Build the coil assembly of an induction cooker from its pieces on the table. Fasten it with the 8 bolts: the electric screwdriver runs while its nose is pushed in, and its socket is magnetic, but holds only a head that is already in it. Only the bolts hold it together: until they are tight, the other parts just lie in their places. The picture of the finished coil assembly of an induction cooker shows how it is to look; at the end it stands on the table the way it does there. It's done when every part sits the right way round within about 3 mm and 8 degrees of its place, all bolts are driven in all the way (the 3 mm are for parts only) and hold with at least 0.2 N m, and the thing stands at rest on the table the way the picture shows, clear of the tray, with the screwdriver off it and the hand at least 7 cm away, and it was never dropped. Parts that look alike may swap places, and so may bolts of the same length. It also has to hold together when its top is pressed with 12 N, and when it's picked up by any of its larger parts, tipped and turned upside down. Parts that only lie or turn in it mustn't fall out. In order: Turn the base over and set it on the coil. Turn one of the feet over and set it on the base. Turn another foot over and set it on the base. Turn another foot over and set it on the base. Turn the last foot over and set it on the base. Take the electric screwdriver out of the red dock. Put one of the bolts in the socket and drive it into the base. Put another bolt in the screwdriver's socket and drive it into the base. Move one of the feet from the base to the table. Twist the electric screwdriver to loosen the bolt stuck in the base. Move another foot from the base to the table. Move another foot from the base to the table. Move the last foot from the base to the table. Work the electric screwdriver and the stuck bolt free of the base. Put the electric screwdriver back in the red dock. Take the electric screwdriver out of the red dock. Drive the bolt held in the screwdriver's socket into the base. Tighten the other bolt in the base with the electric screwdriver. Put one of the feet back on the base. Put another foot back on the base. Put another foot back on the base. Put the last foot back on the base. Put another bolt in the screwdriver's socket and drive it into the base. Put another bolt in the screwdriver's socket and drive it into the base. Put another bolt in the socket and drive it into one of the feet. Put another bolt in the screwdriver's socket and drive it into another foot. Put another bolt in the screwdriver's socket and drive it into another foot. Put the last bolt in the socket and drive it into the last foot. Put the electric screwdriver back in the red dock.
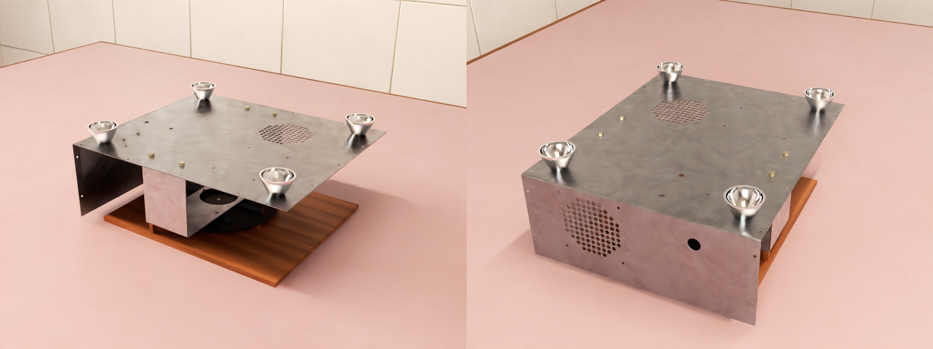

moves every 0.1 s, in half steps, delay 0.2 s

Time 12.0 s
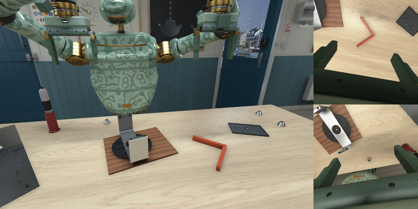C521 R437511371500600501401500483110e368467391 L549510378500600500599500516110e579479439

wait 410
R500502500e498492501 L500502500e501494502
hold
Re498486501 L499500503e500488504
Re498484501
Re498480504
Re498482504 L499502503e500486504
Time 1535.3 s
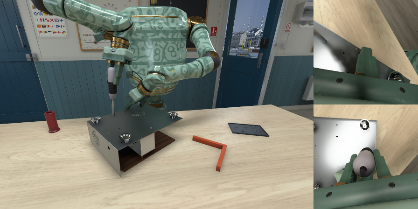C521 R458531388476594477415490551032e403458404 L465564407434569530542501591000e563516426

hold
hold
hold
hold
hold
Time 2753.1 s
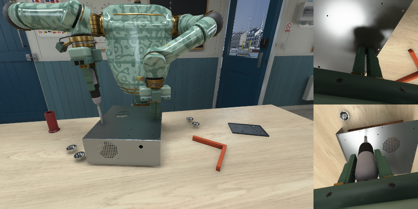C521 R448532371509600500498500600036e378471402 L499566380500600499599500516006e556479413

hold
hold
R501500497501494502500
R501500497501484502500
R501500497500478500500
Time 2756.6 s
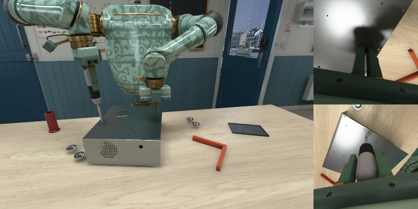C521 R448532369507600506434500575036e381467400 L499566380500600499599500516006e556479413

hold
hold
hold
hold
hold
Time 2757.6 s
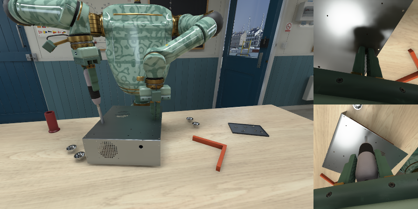C521 R448532369507600506433500574036e381467400 L499566380500600499599500516006e556479413

R502498496501478502500
R503500498499476503500
R503500498498478501500
R502500496500478500500
R502500496500478500500
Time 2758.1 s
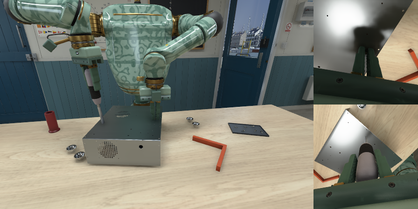C521 R449531369505600507418500558036e383466399 L499566380500600499599500516006e556479413

R501500497500480500500
R502500499500488500500
hold
hold
hold
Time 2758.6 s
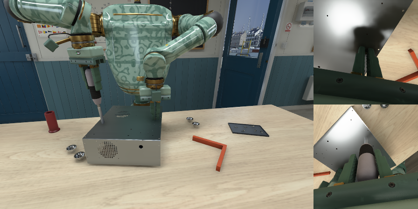C521 R449531369504600507412500548036e384465398 L499566380500600499599500516006e556479413

hold
hold
hold
hold
hold
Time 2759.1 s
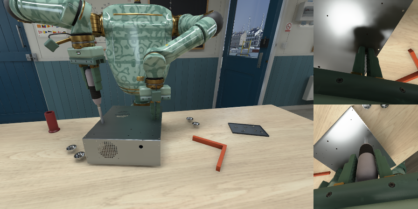C521 R449531369504600507412500548036e384465398 L499566380500600499599500516006e556479413

hold
hold
hold
R502500499500492500500
R502500499502482499500
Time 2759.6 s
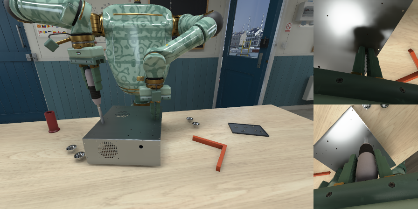C521 R449531369504600507412500548036e384465398 L499566380500600499599500516006e556479413

R503502498502478499500
R503502498500478500500
R503500498500478500500
R503500498500478500500
R503500498500478500500
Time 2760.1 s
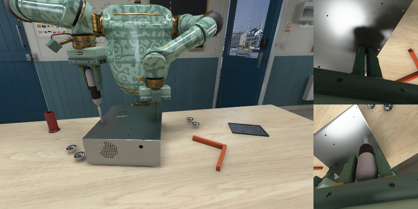C521 R450532368503600509404500528036e385465398 L499566380500600499599500516006e555479413

R504500500500478500500
R504500500501486502500
hold
R502500499500498500500
hold
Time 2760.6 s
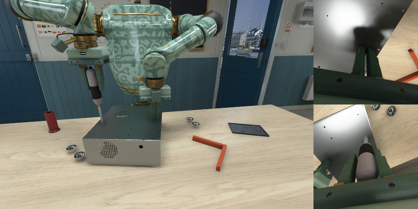C521 R450532368501600509401500515036e387464397 L499566380500600499599500516006e555479413

hold
hold
hold
hold
hold
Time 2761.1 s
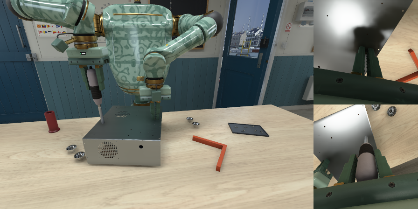C521 R450532368501600509401500515036e387464397 L499566380500600499599500516006e556479413

hold
hold
R501500497500496500500
R502500499500486500500
R503500498500480500500
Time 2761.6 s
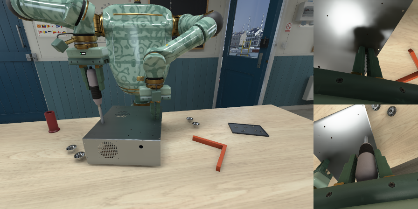C521 R450532368501600509401500512036e387464397 L499566380500600499599500516006e556479413

R503502498500478500500
R503502498500478500500
R504502500498478501500
R504500500498478501500
R503500498500478500500
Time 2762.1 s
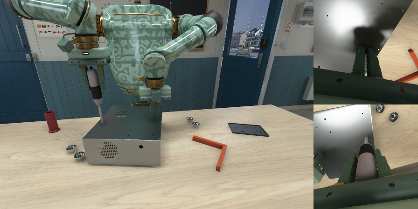C521 R451532368499600508400500491036e389463397 L499566380500600499599500516006e556479413

R503500498500482500500
hold
hold
hold
hold
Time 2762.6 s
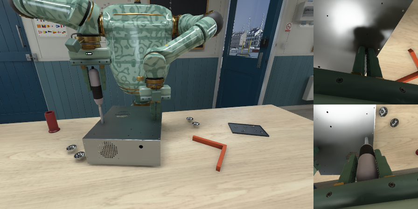C521 R451532368498600508402500481036e390462396 L499566380500600499599500516006e556479413

hold
hold
hold
hold
hold
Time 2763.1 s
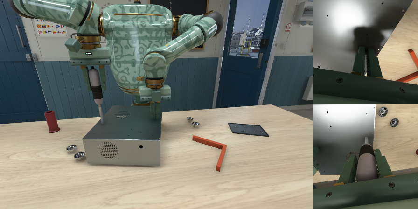C521 R451532368498600508402500481036e390462397 L499566380500600499599500516006e556479413

hold
hold
hold
hold
hold
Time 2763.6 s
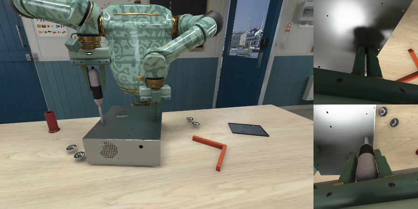C521 R451532368498600508402500481036e390462397 L499566380500600499599500516006e556479413

hold
hold
hold
hold
hold
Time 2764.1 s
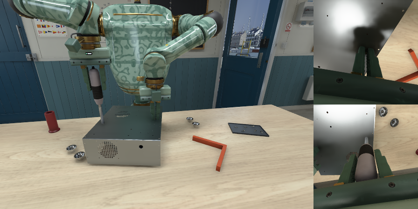C521 R451532368498600508402500481036e390462397 L499566380500600499599500516006e556479413

hold
hold
hold
hold
hold
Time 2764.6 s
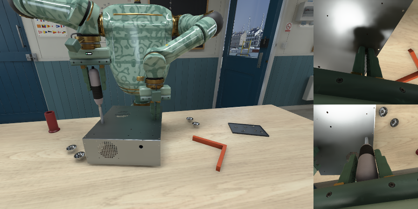C521 R451532368498600508402500481036e390462397 L499566380500600499599500516006e556479413

hold
hold
hold
hold
hold
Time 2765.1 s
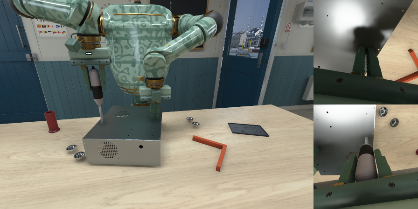C521 R451532368498600508402500481036e390462397 L499566380500600499599500516006e556479413

hold
hold
hold
hold
hold
